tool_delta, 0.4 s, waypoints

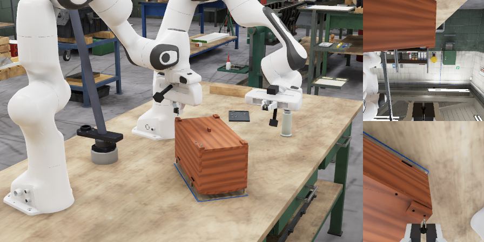R -17 548 1772, 0 100 0, -72 0 69, 6. L 293 536 1755, -50 15 -85, 86 0 -51, 2. Camera 757, 0 32 95, 100 1 0

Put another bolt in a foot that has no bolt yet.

R499502504508500482494 L500500499500500500499
